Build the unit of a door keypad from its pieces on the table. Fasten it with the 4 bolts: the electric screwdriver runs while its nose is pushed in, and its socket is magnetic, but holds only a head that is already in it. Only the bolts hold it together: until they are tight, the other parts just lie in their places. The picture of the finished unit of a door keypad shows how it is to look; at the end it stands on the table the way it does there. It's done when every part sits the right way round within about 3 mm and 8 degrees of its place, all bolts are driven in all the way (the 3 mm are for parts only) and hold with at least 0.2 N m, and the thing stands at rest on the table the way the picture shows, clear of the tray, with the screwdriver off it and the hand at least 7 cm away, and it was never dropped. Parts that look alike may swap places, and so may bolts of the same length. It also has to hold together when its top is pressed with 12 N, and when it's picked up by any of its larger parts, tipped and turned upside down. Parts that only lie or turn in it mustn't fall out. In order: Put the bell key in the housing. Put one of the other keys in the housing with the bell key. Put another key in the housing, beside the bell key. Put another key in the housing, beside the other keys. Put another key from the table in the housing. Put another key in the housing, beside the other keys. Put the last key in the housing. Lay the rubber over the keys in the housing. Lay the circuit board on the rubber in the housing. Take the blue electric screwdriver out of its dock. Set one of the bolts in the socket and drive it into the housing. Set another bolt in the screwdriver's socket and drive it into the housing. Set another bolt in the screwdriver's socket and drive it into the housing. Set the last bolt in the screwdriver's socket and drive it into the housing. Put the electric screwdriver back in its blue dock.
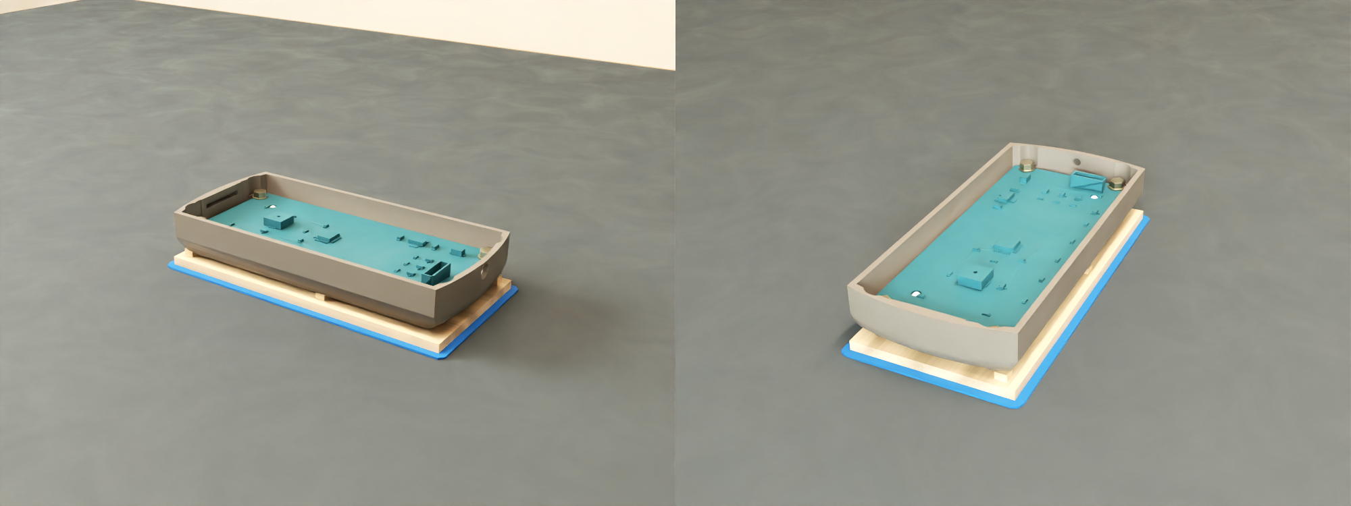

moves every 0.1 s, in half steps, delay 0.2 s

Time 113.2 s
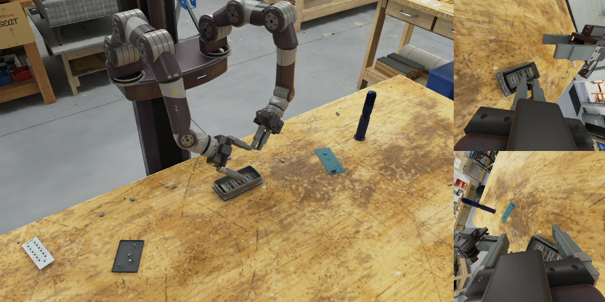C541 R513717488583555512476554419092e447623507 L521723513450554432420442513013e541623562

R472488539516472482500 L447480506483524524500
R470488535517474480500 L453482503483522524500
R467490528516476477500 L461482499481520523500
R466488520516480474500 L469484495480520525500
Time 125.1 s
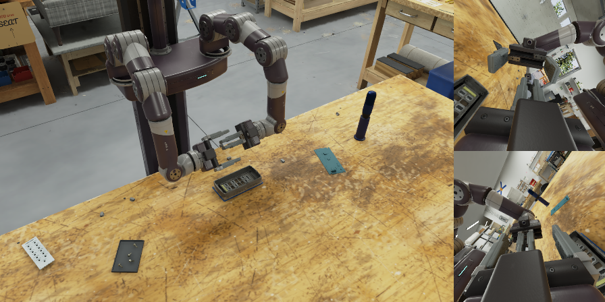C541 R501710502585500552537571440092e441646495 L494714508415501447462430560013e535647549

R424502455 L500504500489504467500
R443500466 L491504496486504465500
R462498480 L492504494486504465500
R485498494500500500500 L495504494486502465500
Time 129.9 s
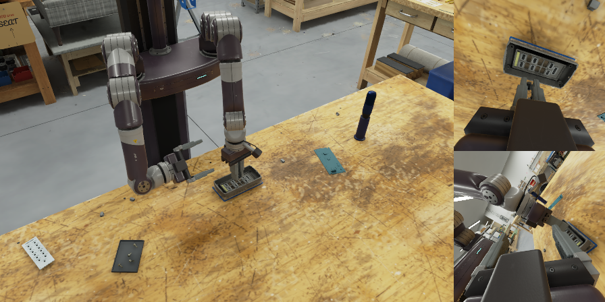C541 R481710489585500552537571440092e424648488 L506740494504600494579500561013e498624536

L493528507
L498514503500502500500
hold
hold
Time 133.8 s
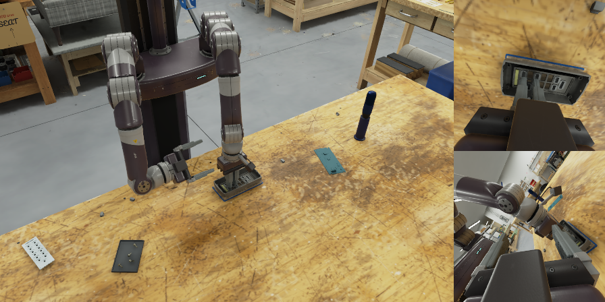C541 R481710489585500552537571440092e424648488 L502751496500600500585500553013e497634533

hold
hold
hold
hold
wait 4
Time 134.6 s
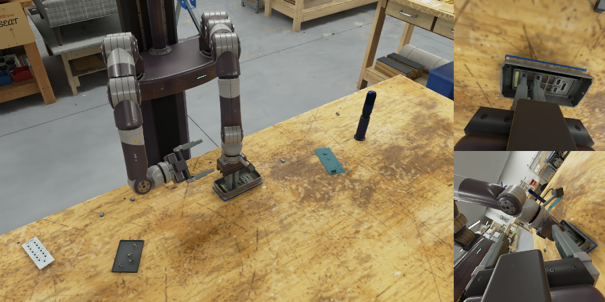C541 R481710489585500552537571440092e424648488 L501752496500600500585500553013e497636533

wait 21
L502498504
L502500504
L503502502
hold
L502500504
L499500504
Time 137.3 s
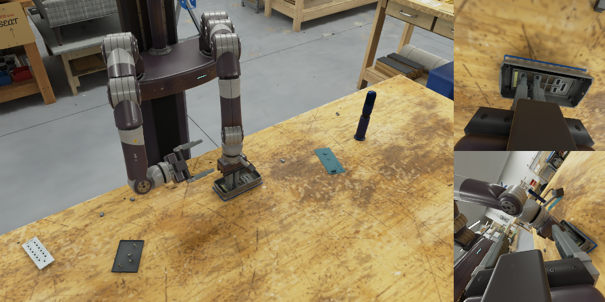C541 R481710489585500552537571440092e424648488 L502752496500600500585500553013e497636533

L499502504
L499502502
hold
hold
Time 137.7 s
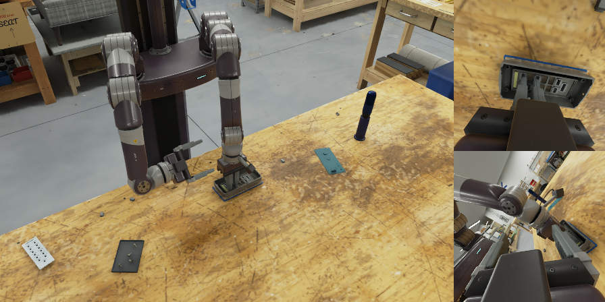C541 R481710489585500552537571440092e424648488 L502753496500600500585500553013e497636533

L502502501
hold
hold
L500500503
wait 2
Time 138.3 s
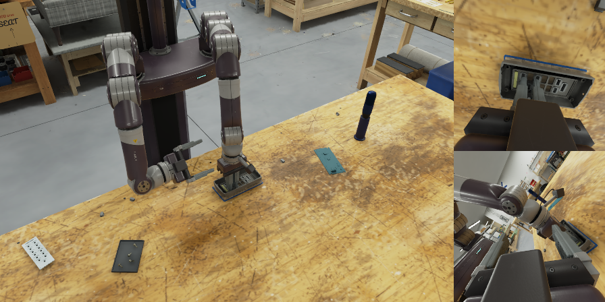C541 R481710489585500552537571440092e424648488 L502753496500600500585500553013e497637533

hold
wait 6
L500500503500498500515
L500500503500498500506
hold
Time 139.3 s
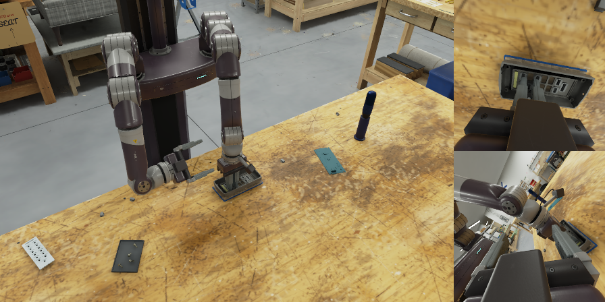C541 R481710489585500552537571440092e424648488 L502753496500600500585500553013e497636533

hold
L502494501
L502476501
L500456500
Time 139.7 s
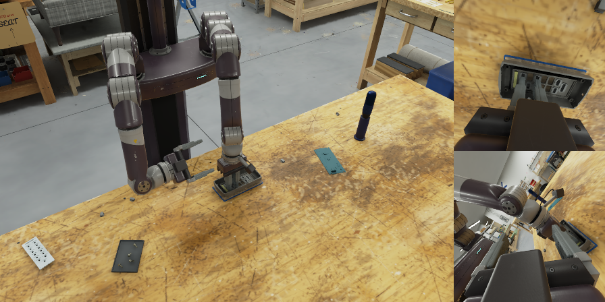C541 R481710489585500552537571440092e424648488 L502753496500600500584500554019e497636533

L499452502
L500462503
L500480503
hold
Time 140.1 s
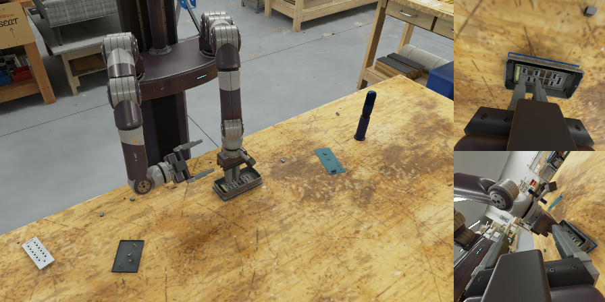C541 R481710489585500552537571440092e424648488 L502745496500600500584500554019e497630534

hold
hold
hold
hold
hold
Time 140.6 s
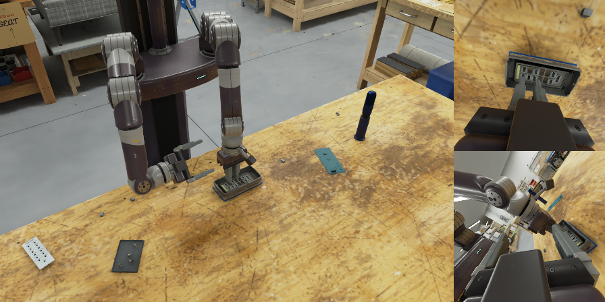C541 R481710489585500552537571440092e424648488 L502744496500600500584500554019e497628535

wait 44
L500492503498490499500
L502486504498474499500
L503482507500464500500
L505484511500462500509
L506484512500462500500
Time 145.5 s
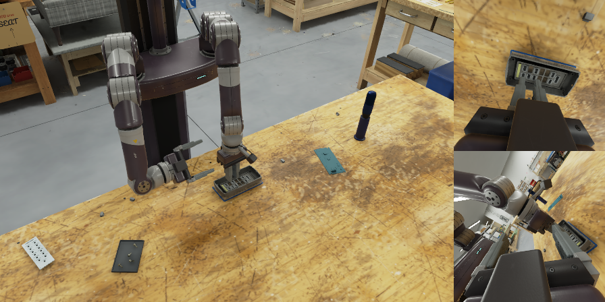C541 R481710489585500552537571440092e424648488 L502742496500600499579500561019e497627535

L507486515500462500500
L508488516500462500500
L512488518500462500500
L515490520500462500500
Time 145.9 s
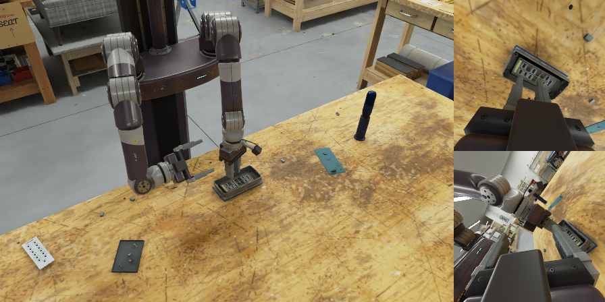C541 R481710489585500552537571440092e424648488 L503739498500600499559500581028e497623536

L515490520500462500500
L515494523502464501500
L515494523500464500500
L516494526500462500500
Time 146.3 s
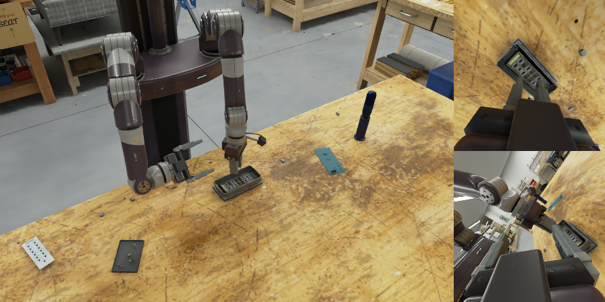C541 R481710489585500552537571440092e424648488 L506737501500600499533501594028e499620538

L516494526500462500500
L515496528500462500500
L516500529500462500500
L517500527500462500500
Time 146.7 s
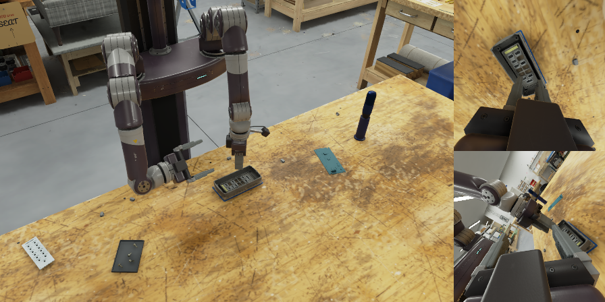C541 R481710489585500552537571440092e424648488 L509736506500600499506501600028e502617539

L519500528500464500500
L519500531500464500500
L519500531502464501500
L519502531502462501500
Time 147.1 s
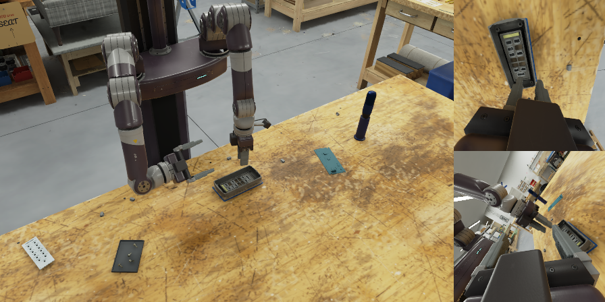C541 R481710489585500552537571440092e424648488 L512737511500600499481501598028e505616541

L519504531501462498500
L519504531501462498500
L519504531500464500500
L519506531500462500500
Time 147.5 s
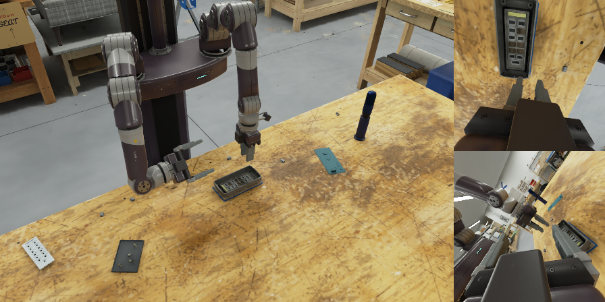C541 R481710489585500552537571440092e424648488 L517737518500600500451501587028e509615543

L518506533500462500500
L519508531500462500500
L519508531500464500500
L518510530500464500500
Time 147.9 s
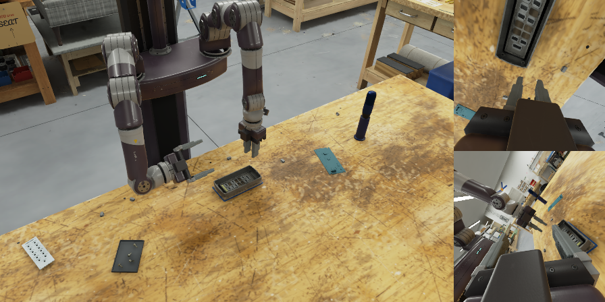C541 R481710489585500552537571440092e424648488 L521739525500600500428500570028e513615545

L517510527500462500500
L517510527501462498500
L516512529501462498500
L515512528500462500500
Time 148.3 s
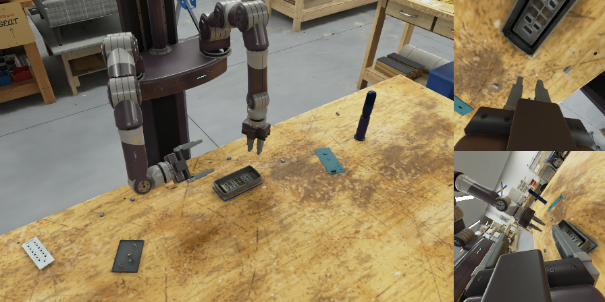C541 R481710489585500552537571440092e424648488 L525741531500600500412500547028e518616546

L513514527500462500500
L513512524500464500500
L511512523500464500500
L510514520500462500500
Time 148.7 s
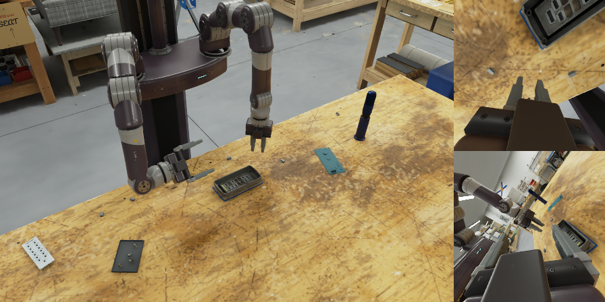C541 R481710489585500552537571440092e424648488 L528744536500600500402500520028e522618547

L512514518500462500500
L511514515500462500500
L510516514500462500500e509518509
L506518512500462500500
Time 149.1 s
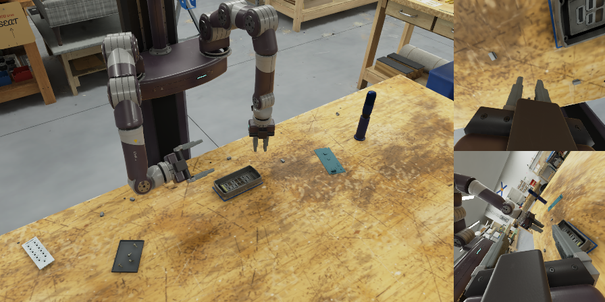C541 R481710489585500552537571440092e424648488 L531747540500600500400500492028e526621549

L506516509500464500500e501520508
L504514505498464499500
L500518507500462500500e498520506
L501510506500474500500
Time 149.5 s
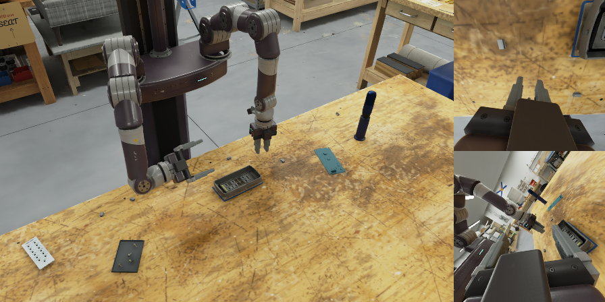C541 R481710489585500552537571440092e424648489 L532751542500600500406500467028e527625550

L499506504500490500500
hold
hold
hold
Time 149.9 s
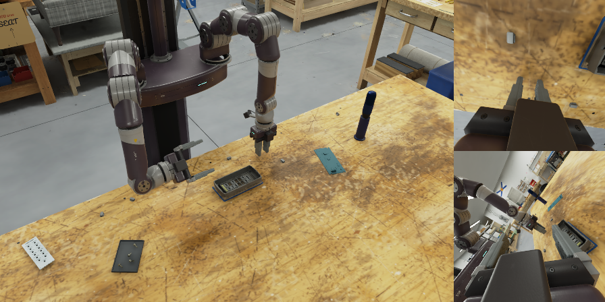C541 R481710489585500552537571440092e424648489 L533754543500600500415500447028e528627551

hold
hold
Le507500487
Le507500487
Le505500489
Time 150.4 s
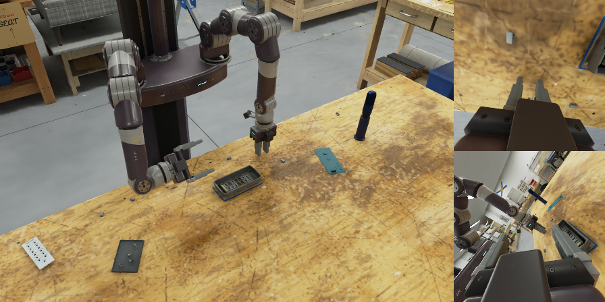C541 R481710489585500552537571440092e424649489 L533754543500600500415500448028e528628551

Le504500491
Le504500491
Le504500491
Le504500491
Le504500491
Le504500491
Le504500491
Le504500491
Le504500491
Le504500491
Le504500491
Le504500491
Le504500491
Le504500491
Le504500491
Le504500491
Le504500491
Le504500491
Le504500491
Le504500491
Le504500491
Le504500491
Le504500491
Le504500491
Le504500491
Le504500491
Le504500491
Le504500491
Le504500491
Le504500491
Le504500491
Le504500491
Le504500491
Le504500491
Le504500491
L496496502
L484488498500498500500
L467482494
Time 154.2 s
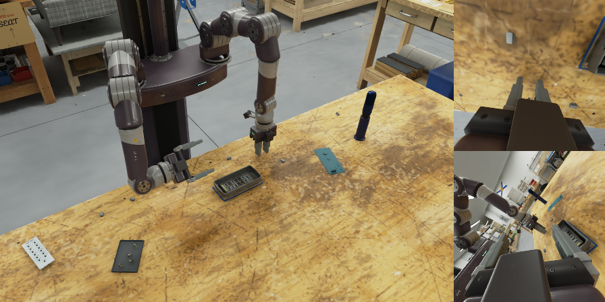C541 R481710489585500552537571440092e424649489 L533754543500600500415500448028e528627550

L444484492
L427490489e444490472
L416494487
L414498485e427498468
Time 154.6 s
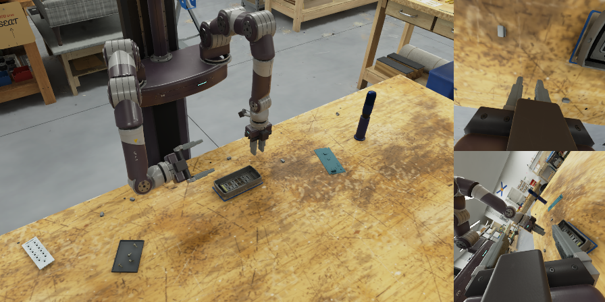C541 R481710489585500552537571440092e424649489 L526751542500600500415500447028e522625548

L417502485
L429506486499498502500
L450512491
L469512495
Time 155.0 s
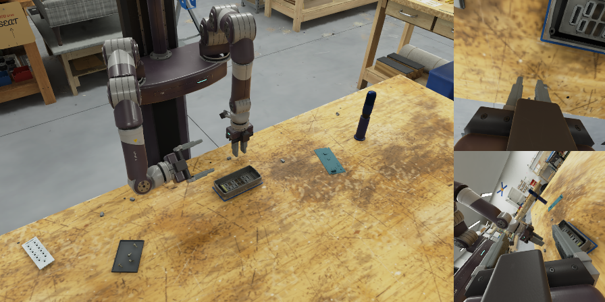C541 R481710489585500552537571440092e424649489 L510751539501600501415501447028e506624542

L486508500
hold
hold
hold
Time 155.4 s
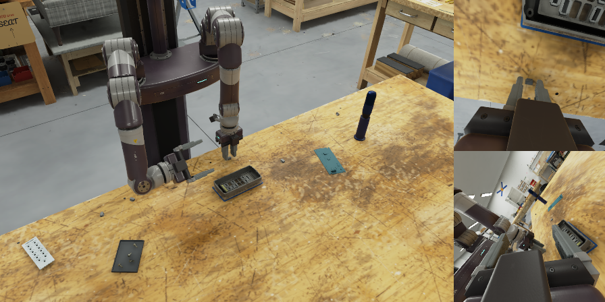C541 R481710489585500552537571440092e424649489 L500754537500600500416500446028e499626539

hold
hold
hold
hold
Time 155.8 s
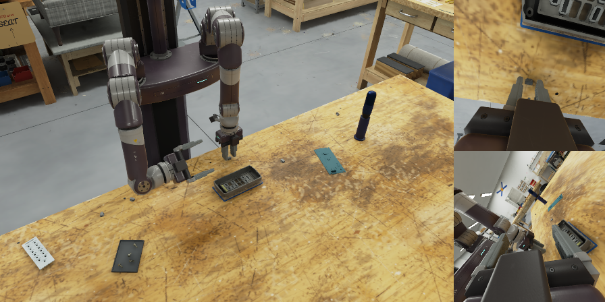C541 R481710489585500552537571440092e424649489 L500754537500600500416500446028e499627539

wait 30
L500500503500500500497
L499502504500502500507
L499506504498504499515
L499506504
L499504502
